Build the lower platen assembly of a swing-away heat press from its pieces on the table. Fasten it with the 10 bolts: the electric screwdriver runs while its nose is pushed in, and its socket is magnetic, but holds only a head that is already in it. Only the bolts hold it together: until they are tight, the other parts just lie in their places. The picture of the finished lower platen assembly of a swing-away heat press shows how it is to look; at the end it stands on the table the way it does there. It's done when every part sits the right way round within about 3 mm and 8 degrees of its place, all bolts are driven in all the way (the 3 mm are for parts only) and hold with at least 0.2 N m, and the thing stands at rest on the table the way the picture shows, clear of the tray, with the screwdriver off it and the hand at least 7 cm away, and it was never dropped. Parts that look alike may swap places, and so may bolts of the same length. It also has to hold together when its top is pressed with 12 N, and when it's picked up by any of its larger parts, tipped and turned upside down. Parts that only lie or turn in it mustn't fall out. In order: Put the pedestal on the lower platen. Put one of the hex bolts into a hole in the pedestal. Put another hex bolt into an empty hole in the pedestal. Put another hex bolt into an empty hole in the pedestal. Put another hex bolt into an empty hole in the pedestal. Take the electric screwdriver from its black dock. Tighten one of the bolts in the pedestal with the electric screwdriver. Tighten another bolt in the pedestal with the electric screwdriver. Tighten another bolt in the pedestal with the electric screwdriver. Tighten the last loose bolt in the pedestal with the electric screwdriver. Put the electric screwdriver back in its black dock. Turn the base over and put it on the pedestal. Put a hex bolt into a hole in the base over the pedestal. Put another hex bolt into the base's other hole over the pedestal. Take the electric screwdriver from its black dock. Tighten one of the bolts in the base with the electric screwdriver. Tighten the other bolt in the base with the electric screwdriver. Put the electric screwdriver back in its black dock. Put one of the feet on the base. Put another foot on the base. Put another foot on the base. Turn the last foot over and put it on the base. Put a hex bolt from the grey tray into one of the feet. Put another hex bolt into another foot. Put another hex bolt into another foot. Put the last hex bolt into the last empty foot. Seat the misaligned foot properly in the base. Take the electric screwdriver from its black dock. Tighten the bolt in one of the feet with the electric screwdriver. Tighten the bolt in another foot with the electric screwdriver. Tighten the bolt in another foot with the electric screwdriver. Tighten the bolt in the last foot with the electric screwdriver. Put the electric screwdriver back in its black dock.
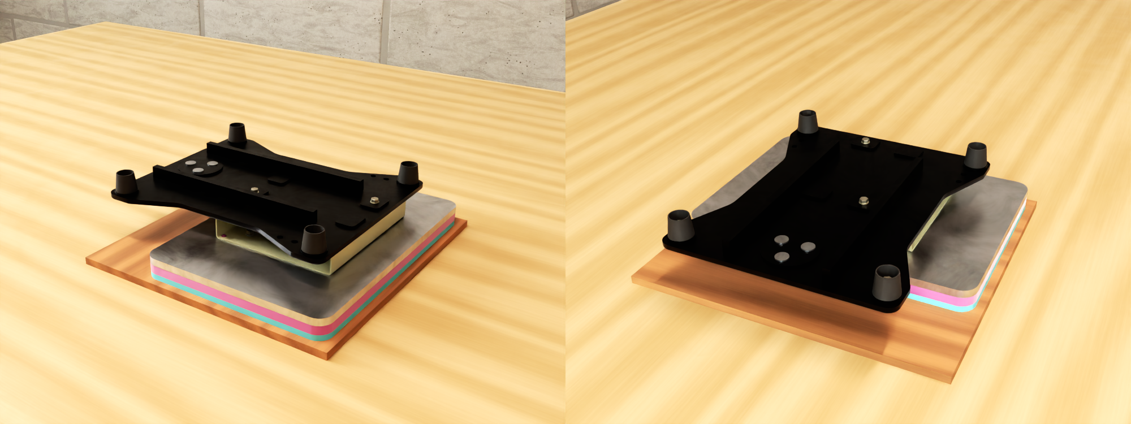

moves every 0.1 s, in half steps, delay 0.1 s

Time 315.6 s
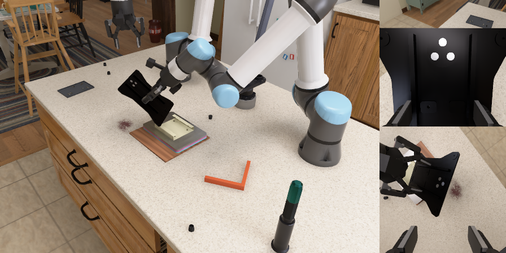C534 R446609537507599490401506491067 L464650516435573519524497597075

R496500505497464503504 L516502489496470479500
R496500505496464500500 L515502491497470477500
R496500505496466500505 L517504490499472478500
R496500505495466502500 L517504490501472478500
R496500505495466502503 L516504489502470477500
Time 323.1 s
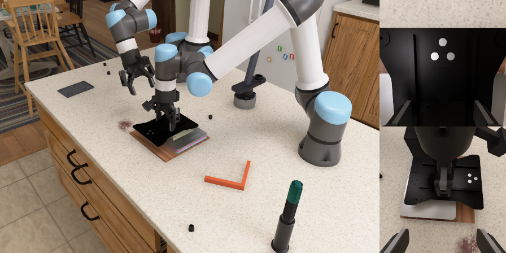C534 R458652531534588468431500428085 L480676508496600499433498574075

L500504500
hold
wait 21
L500498500
L500502500
L500504500
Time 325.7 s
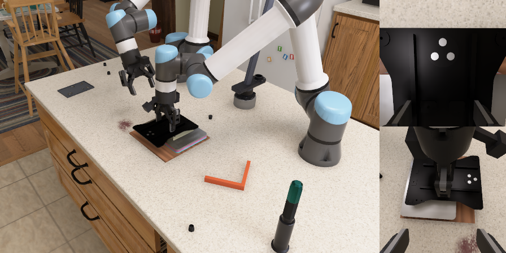C534 R458652531534588468431500428085 L480677507496600498433498574075

L500504500
L500502500
L500502500
L500502500
hold
hold
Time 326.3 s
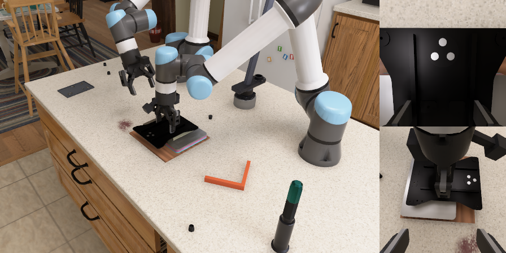C534 R458652531534588468431500428085 L480678508496600498433498574075

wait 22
L500500500
L500498500
hold
L500502500
hold
hold
hold
hold
hold
hold
hold
hold
hold
hold
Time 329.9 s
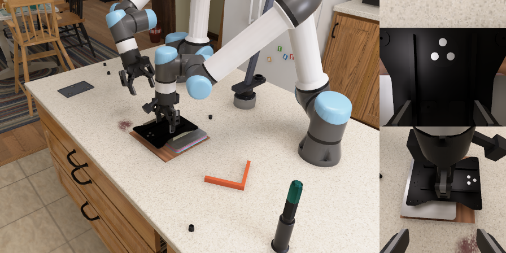C534 R458652531534588468431500428085 L480678508496600498433499574075

hold
hold
hold
hold
hold
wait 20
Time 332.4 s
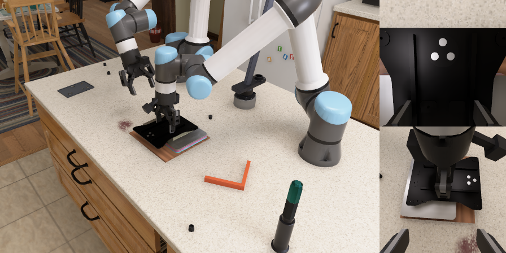C534 R458652531534588468431500428085 L480678508496600498433499574075

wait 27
R498500499500500500497 L501502498501500503514
R490502509502504501500
R474506524503508503492 L500500500
R456510540505514504500
R439514550506520507493
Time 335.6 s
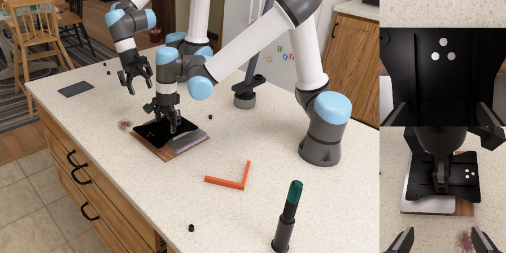C534 R454653535531589468428500431075 L480678507495600498433498574085

R430516561508524508500 L500486500
R424516569509526508493 L498466499500500500497
R420516572512528507500 L496442494500504500500
R417516570514528508493 L499424488501510498487
R417516570513528506500 L499424478501518498500
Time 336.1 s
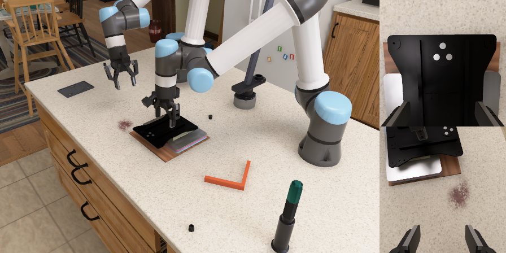C534 R434657553518593469413500450054 L480669507495600498434498575075

R417518570513528506493 L499444462501528498492
R417518570513526506500 L500464454499536497500
R414518571515526506493 L501472452499538497491
R417518570515528506500 L502476455500538496500
R418518571514528504493 L501476452499538497491
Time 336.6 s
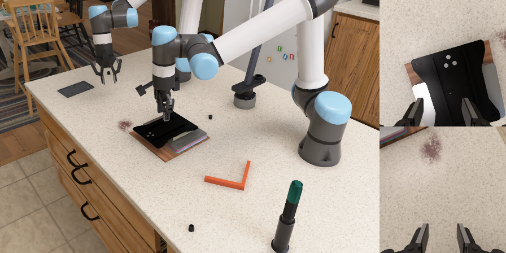C534 R412662572508597476404501473039 L479657496496600500459498591053

R419518574514528504500 L499474452501538498500
R417516575514528504492 L501476452501538498491
R418518573514528502500 L499476452499536497500
R417520570514528502493 L499476454499536497491
R416522572514528502500 L499476454499538497500
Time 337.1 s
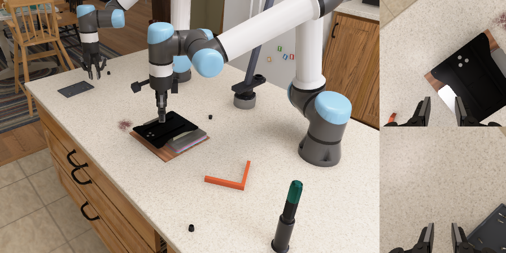C534 R391667593501599486400501499017 L479650483498600501494499600026

R417520570515526500493 L499476452498538499491
R417518569513526499500 L496478455498536499500
R421516566513526499500 L494486460499534497500
R436524555511522500500 L488508477499528497500
R454538539508514501500 L483538499498516499500
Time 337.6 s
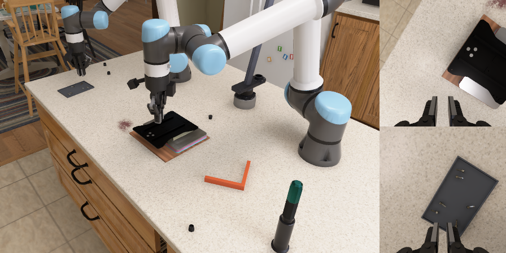C534 R369672611501600498403501524010 L478645471499600501528499596015

R476544520504506502500 L482548512498506499500
R492540509502502501503 L485538513498502499503
R499526502 L492522509
R503512499502500501495 L496510505
L499502502500500500496
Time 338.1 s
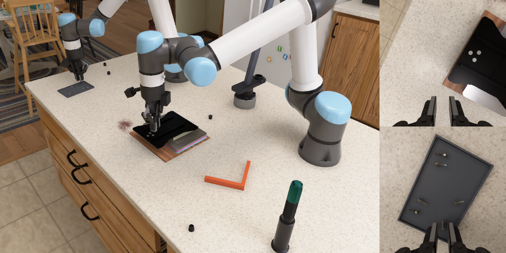C534 R365681616501600500404501528013 L474654473500600500533500594018

R500500500 L500500500
hold
hold
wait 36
R498506499
R497518497500502500500
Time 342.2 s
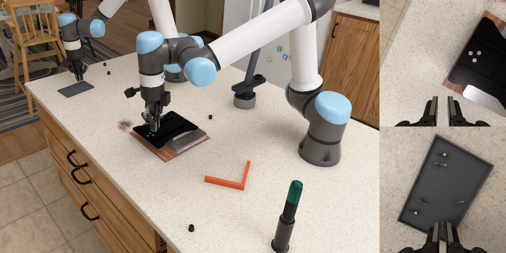C534 R365681616500600501404500528008 L474654473500600500533500594013

R500526496
R501522498
R500514500
R498510499
R500508500
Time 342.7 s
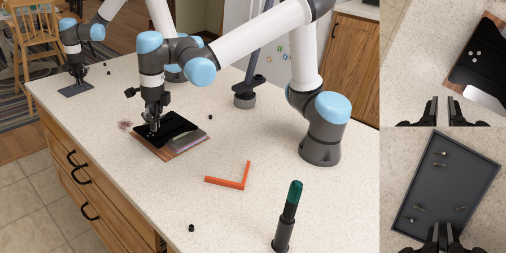C534 R365686615500600501404500529008 L474654473500600500533500594013

R500504500
R500502500
hold
hold
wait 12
R500500500500502500492
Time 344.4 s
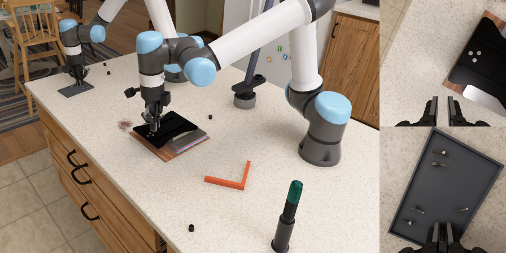C534 R365687615500600501404500529008 L474654473500600500533500594013

hold
hold
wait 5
R500492500
R500474500
R505456493500502500500
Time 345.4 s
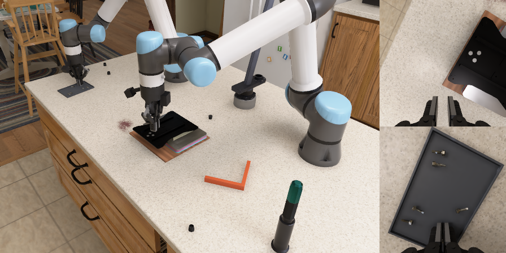C534 R365687615500600501405500530002 L474654473500600500533500594013

R517446477505508498500
R533450455513514495500
R549468434519520491500
R561486422522526490500
R563494416523528488500
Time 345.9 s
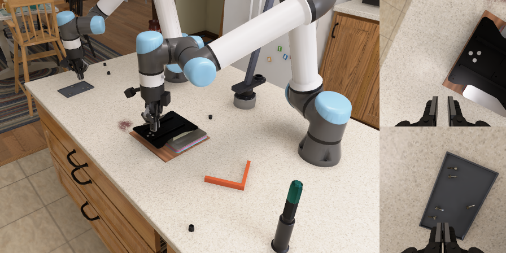C534 R371675606504600509408500539002 L474654473500600500533500594013

R561494415521526487500
R561492415519528487500
R560490417518528484500
R563492416519528482500
R564494414519528482500
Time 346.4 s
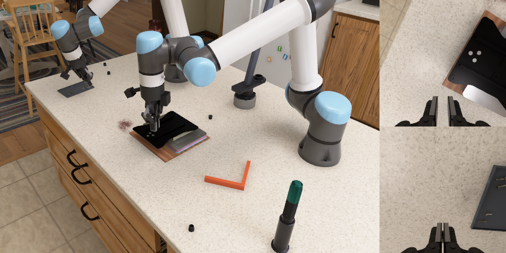C534 R388673583519595525421499561002 L474654473500600500533500594013

R562496414517528481500
R560498413515528480500
R561496411514530478500
R561496411512530477500
R561494411512528477500
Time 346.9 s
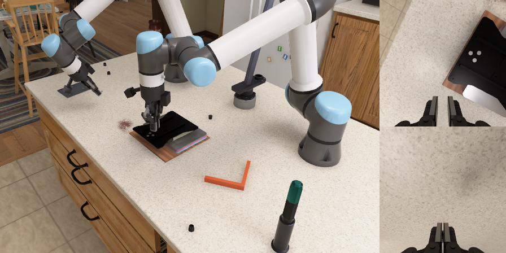C534 R404671559541585533439498579002 L474654473500600500533500594013

R560494413512528477500
R560492413510530476500
R561492411509530475500
R562492409507530475500
R562494409507530475500
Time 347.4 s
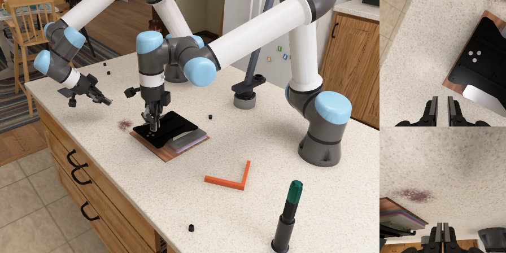C534 R420669535564572528461498592002 L474654473500600500533500594013

R560494408505532474500
R558494412503530473500
R558492412501530472500
R561492411501530472500
R559492410501532474500
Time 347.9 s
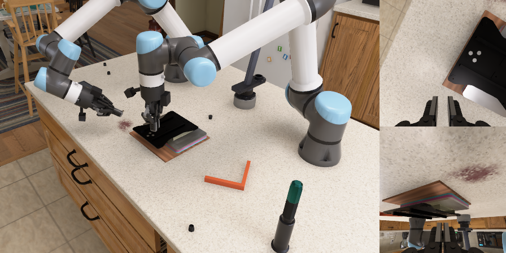C534 R437667511583554512486499599002 L474654473500600500533500594013

R558494412498530475500
R558492412496530474500
R562492414497530472500
R562494423495530476500
R564498439494528478500
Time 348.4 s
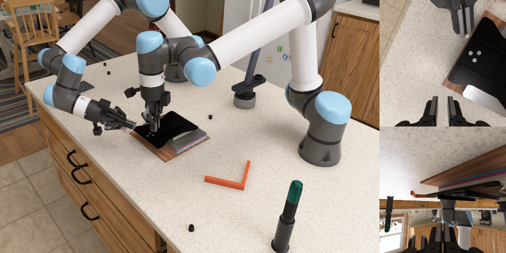C534 R453664488594533489512499599002 L474654473500600500533500594013

R560498459495524481500
R551498472496520485500
R539500482496516489500
R525502489496510494500
hold
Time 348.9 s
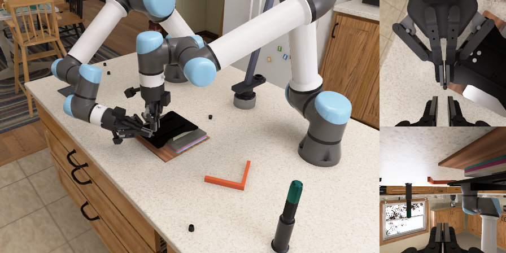C534 R468664476594518471530499595002 L474654473500600500533500594013

R501498498498502499500
hold
hold
hold
hold
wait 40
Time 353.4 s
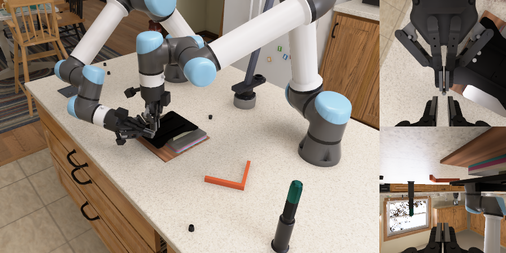C534 R470664476593516468532499595002 L474654473500600500533500594013

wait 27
L501508503
L501514503
L501516503
L500510500
L500506500
L500504500
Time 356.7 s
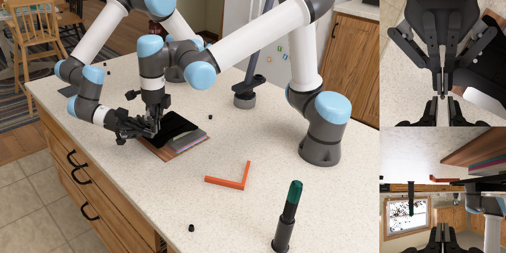C534 R470664476593516468532499595002 L474657474501600500533500594013

hold
hold
hold
L500500500500500500486
hold
hold
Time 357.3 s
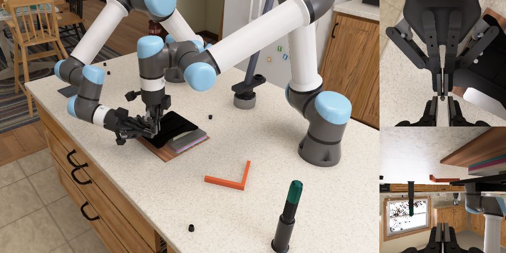C534 R470664476593516468532499595002 L474657474500600500533500594012

hold
hold
hold
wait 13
R500500500500500500514
R500500500500500500504
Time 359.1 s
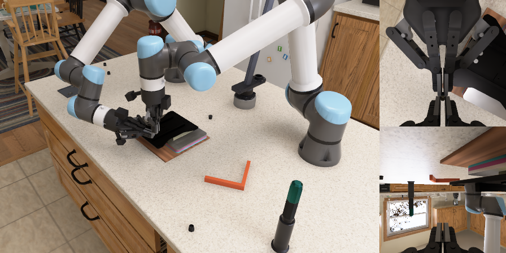C534 R470664476593516468532499595002 L474657474500600500533500594005

hold
hold
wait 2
R489500504 L500490500500498500500
R470500509 L502472501
R449500521501500503500 L502468505500490500500
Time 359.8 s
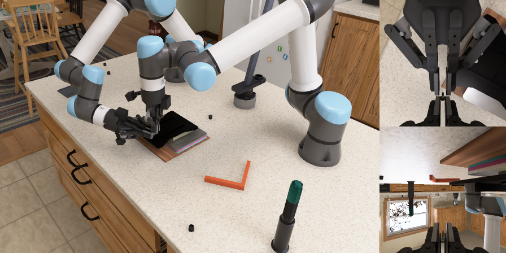C534 R469664476593516468532500595010 L474657474500600500532500595005

R433500538502500505500 L501484512500478500500
R428502556504502511500 L502500516500470500500
R433506573505504518500 L502504516500466500500
R437508584507504523500 L504504517500464500500
R439506585508504526500 L505506518500464500500
